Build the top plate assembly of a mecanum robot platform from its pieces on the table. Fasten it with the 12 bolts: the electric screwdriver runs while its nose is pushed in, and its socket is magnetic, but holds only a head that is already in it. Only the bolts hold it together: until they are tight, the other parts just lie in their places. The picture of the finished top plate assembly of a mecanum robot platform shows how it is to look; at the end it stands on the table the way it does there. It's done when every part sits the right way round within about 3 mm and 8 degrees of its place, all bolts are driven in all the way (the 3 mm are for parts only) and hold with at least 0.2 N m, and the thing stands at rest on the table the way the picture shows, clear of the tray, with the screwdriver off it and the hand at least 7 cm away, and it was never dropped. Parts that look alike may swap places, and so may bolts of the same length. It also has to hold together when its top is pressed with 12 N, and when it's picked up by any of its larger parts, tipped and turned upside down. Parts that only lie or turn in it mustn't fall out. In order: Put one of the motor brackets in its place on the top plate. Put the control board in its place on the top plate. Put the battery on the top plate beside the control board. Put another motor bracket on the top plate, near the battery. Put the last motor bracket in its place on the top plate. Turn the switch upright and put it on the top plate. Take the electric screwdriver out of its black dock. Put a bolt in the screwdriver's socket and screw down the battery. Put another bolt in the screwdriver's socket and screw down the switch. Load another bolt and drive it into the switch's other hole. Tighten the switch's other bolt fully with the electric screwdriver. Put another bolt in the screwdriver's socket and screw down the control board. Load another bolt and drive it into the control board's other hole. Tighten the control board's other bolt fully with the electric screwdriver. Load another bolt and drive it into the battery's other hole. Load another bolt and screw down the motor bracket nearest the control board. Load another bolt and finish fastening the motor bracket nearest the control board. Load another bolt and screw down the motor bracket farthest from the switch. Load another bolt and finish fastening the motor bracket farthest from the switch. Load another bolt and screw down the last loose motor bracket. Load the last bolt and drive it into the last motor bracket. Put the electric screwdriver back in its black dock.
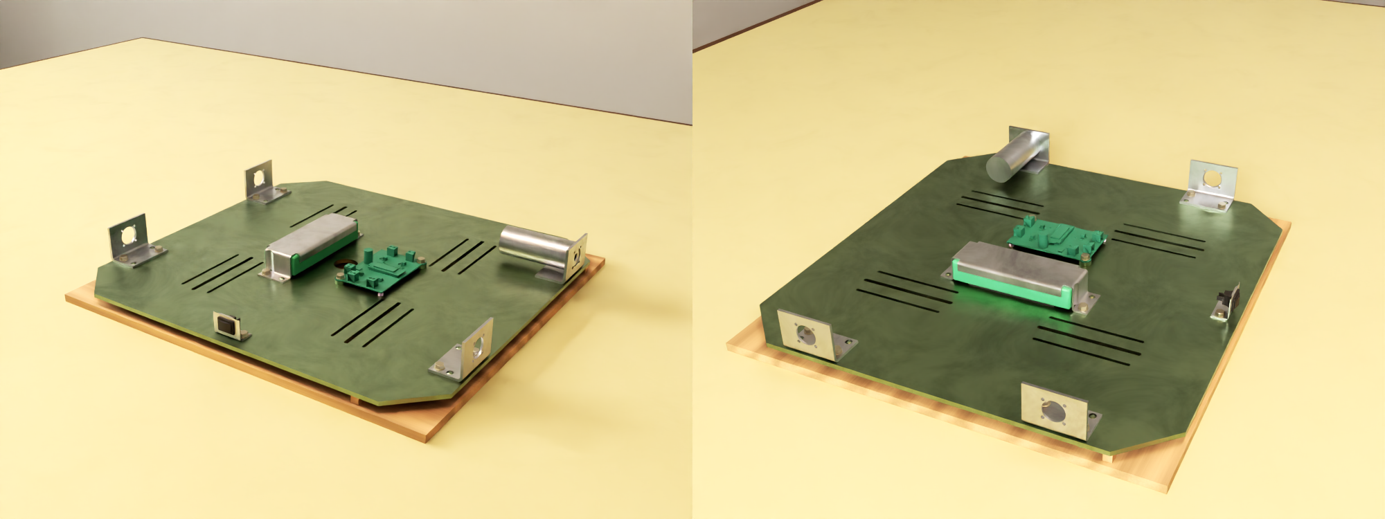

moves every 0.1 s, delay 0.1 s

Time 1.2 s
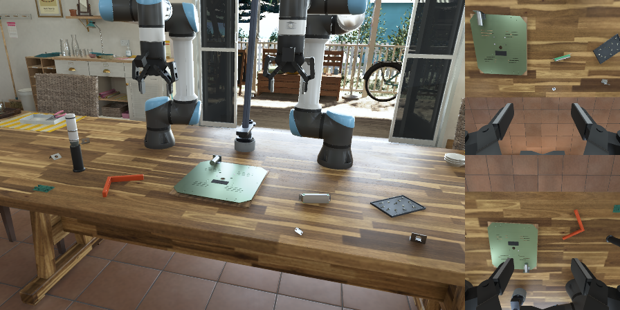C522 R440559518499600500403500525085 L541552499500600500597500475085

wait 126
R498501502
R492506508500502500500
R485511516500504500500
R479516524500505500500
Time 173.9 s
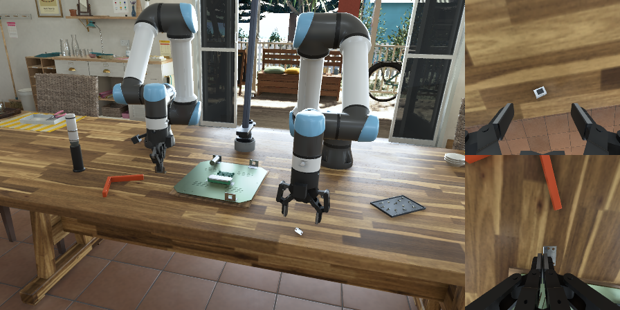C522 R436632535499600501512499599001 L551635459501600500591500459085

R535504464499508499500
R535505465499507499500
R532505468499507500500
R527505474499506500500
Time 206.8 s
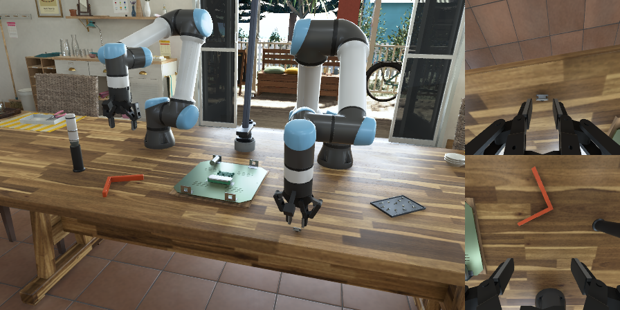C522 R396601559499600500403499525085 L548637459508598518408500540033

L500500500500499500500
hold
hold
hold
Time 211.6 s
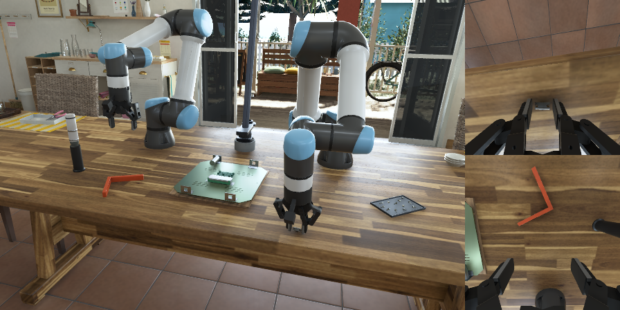C522 R396601559499600500403499525085 L548643460508598519408500539033

hold
hold
L500500500499500500478
hold
hold
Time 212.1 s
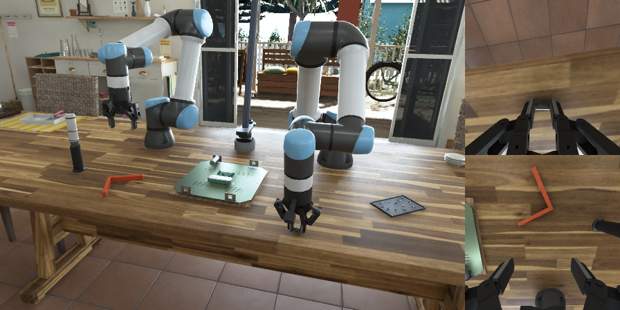C522 R396601559499600500403499525085 L548643460508598518408501539022

hold
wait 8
L500500500
L500493500
L499485500
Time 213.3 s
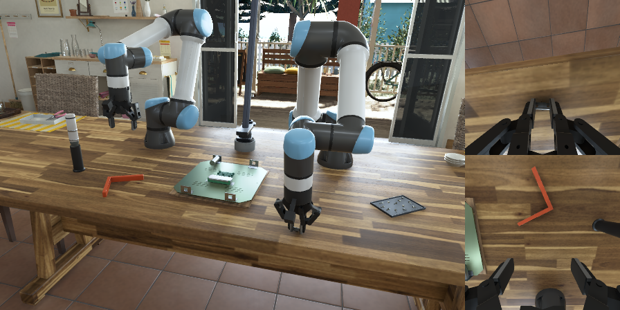C522 R396601559499600500403499525085 L548642460508598518408501539022

L499479500499501504500
L500479501499503508500
L501486501497504513500
L501497501495504516500
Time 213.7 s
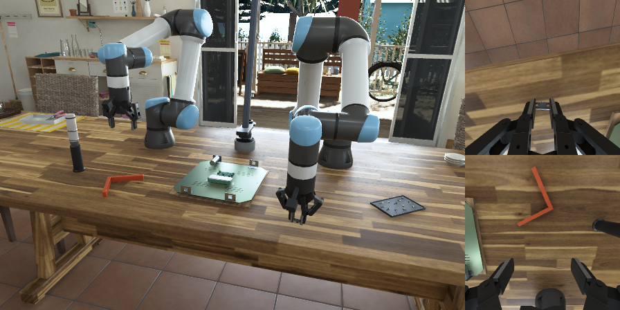C522 R396601559499600500403499525085 L548634460498599515410492542022

L502504501494504517500
L501504501493505517500
L502504501492506516500
L502503501491505515500
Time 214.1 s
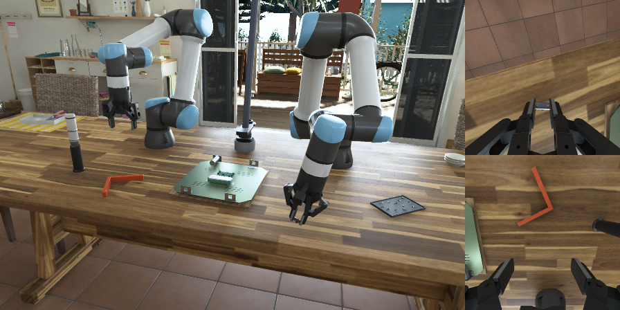C522 R396601559499600500403499525085 L549636461478597507416478549022

L501503501490505515500
L501503501489506515500
L501503502488506514500
L501503502488506513500
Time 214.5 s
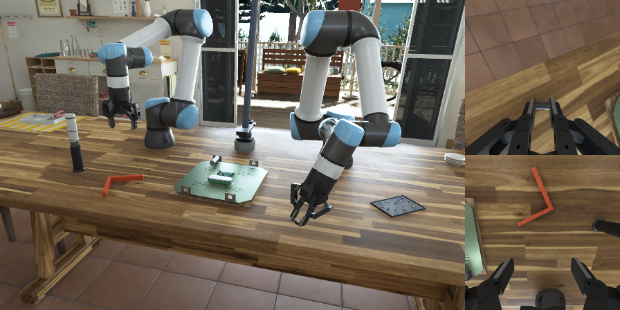C522 R396601559499600500403499525085 L549637461458591495427469561022

L502503501487506512500
L502503501487506512500
L502503501486506511500
L501503501486506511500
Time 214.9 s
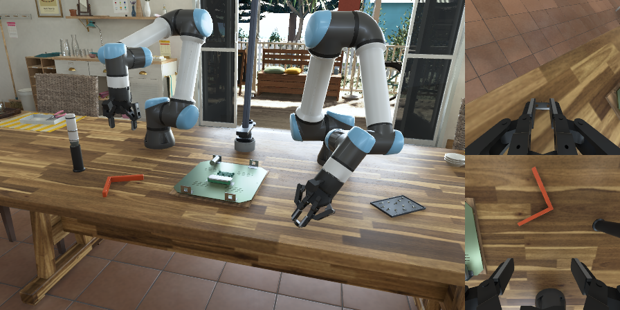C522 R396601559499600500403499525085 L550638462442580483438471573022

L501503501486506510500
L501504502485506509500
L501503502484505509500
L502504501484505509500
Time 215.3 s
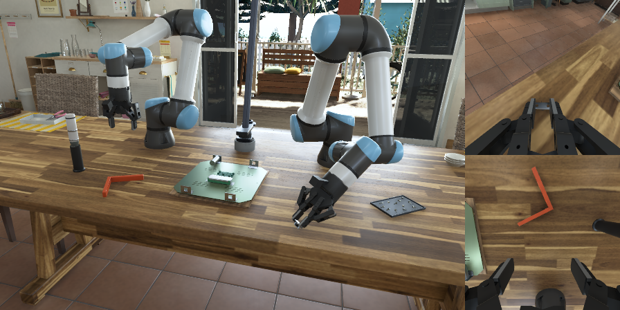C522 R396601559499600500403499525085 L551639463431567472448481583022

L502503501485505507500
L501502501487504506500
L501502500490503505500
L501502500493503504500
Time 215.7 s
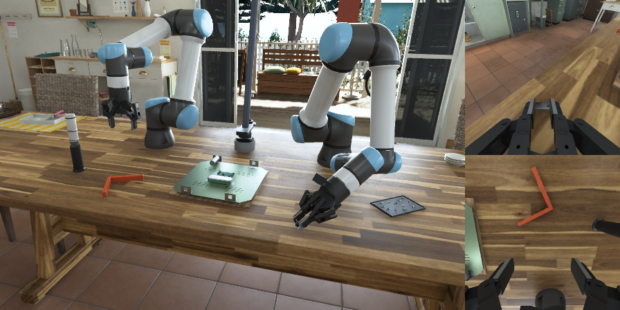C522 R396601559499600500403499525085 L552639463423553464455495589022

L500502500496502502500
L500501500497501501500
hold
L500501499
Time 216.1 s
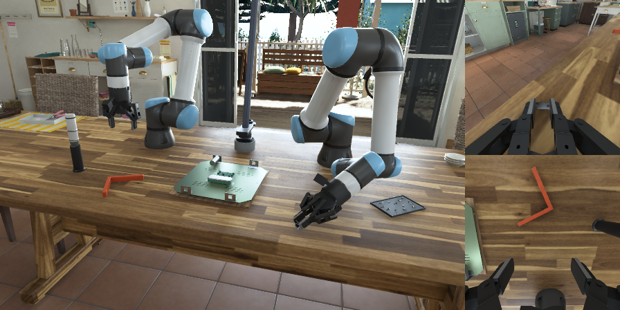C522 R396601559499600500403499525085 L552640463421548463457500590022

L500501499
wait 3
L500500500499500500500
hold
L500503500
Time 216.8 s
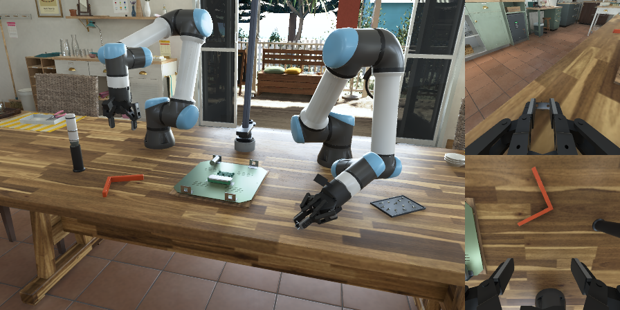C522 R396601559499600500403499525085 L552640463421548462457500590022

L500506501
L500506501
L500505500
L500504499
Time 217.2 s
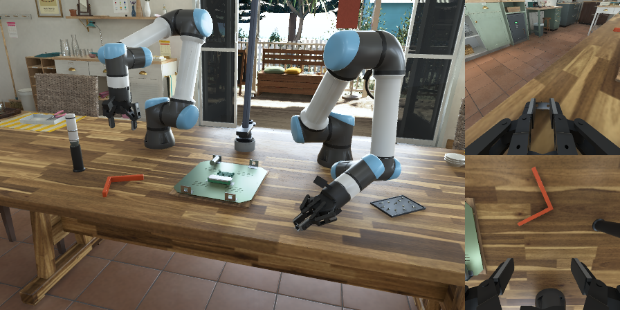C522 R396601559499600500403499525085 L552642463421548462457501590022

L500503499
L500502500
L500502500
hold
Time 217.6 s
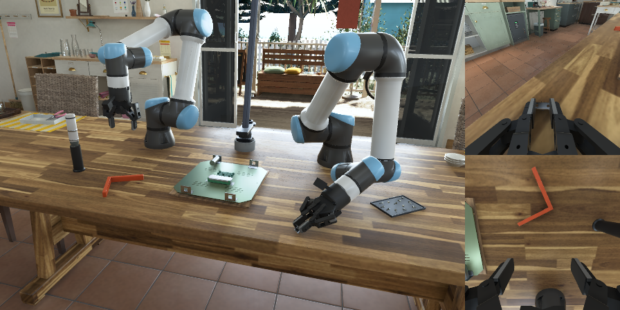C522 R396601559499600500403499525085 L552643463421548462457501590022

L500502500501500500500
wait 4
L500501500
L500501500501500500514
L500501500500500500511
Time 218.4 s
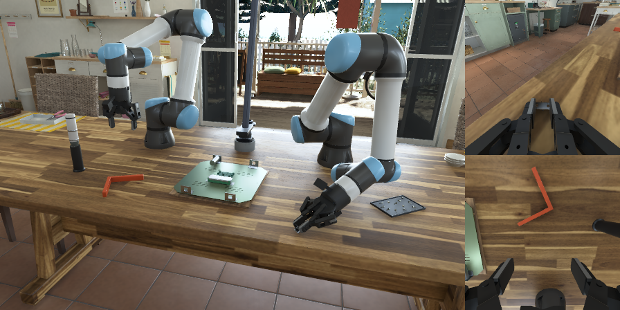C522 R396601559499600500403499525085 L552643463420548462457500590022

hold
hold
hold
hold
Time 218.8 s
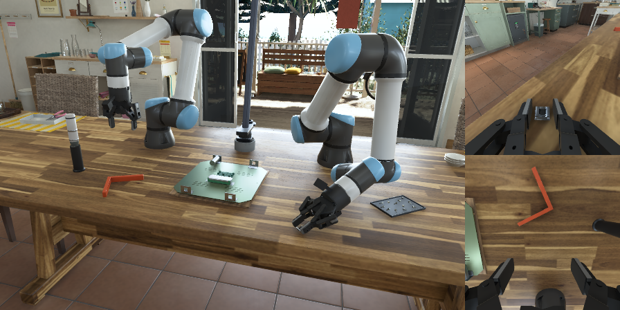C522 R396601559499600500403499525085 L552643463420547462457500590033

L501499501
L506496503
L511493505500500500512
L514492507
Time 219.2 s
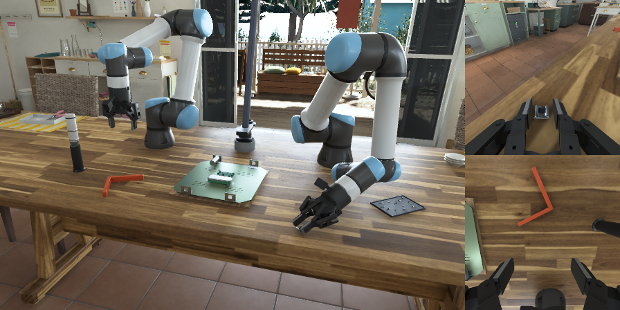C522 R397601559499600500403499525085 L553643464420547462457500590033

L512493507
L507495504
hold
hold
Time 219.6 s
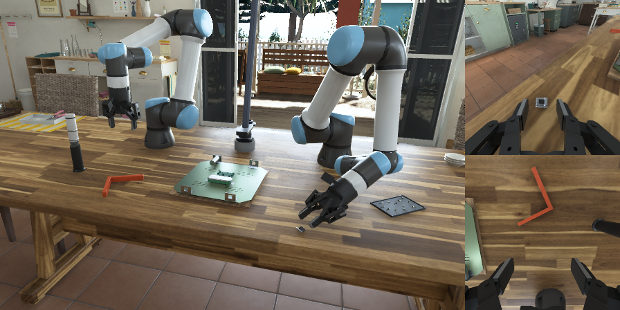C522 R396601559499600500403499525085 L557640466420547462457500590045

hold
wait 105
L500500500500500499468
L500499500500503496500
L499499499499506492500
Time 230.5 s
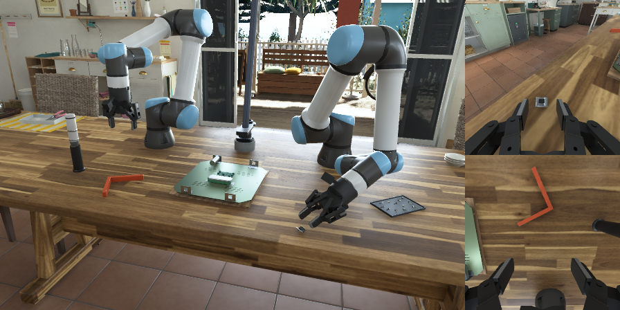C522 R396601559499600500403499525085 L557640466421548462457500590039

L498497499498508489500
L497497500498510487500
L497497499498512486500
L497497499498513486500
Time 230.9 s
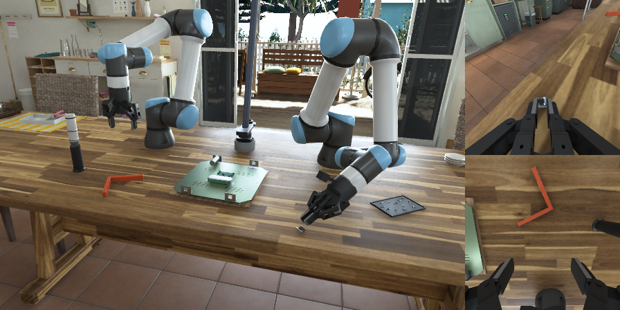C522 R396601559499600500403499525085 L557639466424558470469508595013

L497496499498514487500
L497496499498514487500
L497496500498514487500
L498496500499515488500
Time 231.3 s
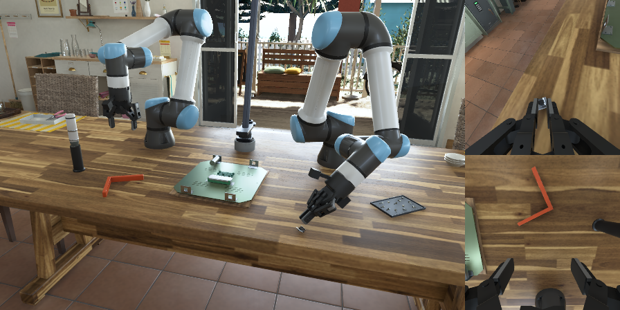C522 R396601559499600500403499525085 L555638465433573484494516599013

L498497499499515489500
L497497499499516489500
L498496499499516490500
L498496500500516491500
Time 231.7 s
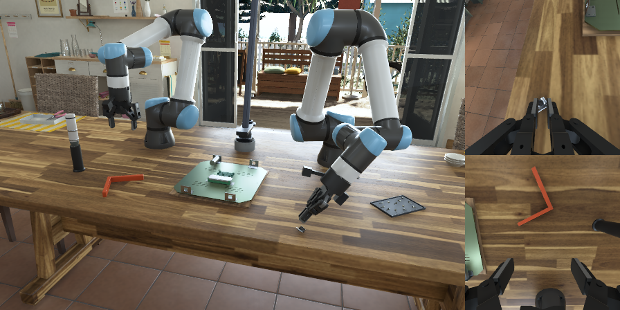C522 R396601559499600500403499525085 L554637465442581496516517597013

L498497499500516491500
L497497499500516491500
L498497499501516492500
L498496500501517492500
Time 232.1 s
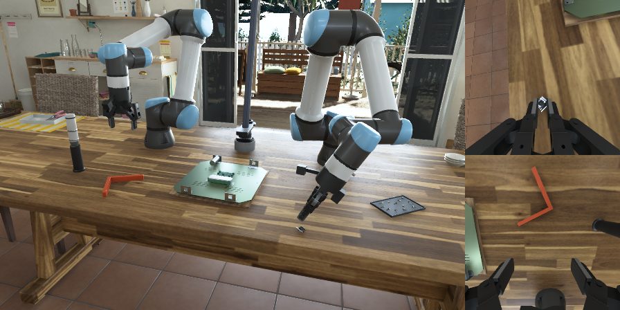C522 R396601559499600500403499525085 L553635465454588508541513590013

L499497499501517493500
L498497499501518493500
L498498499502517493500
L498497499502517494500
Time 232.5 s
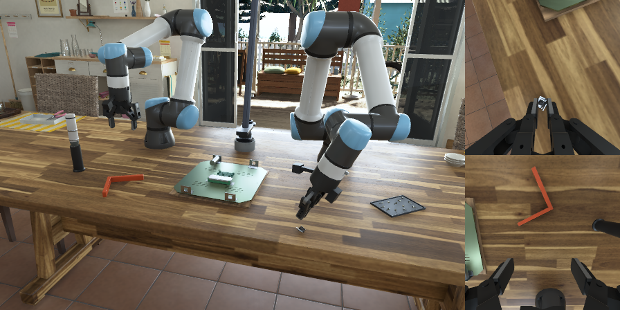C522 R396601559499600500403499525085 L553634465467592520564507577013

L498499499502518494500
L498500500502518495500
L498501500503517495500
L498502499503517495500
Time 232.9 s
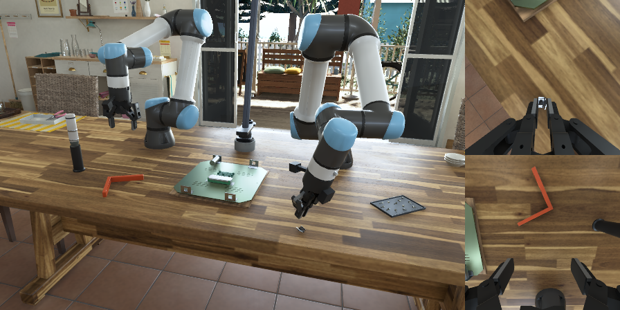C522 R397601559499600500403499525085 L552633464483594530583498555013

L498502499504518495500
L498502499504518495500
L498502499504518496500
L498503500504518496500
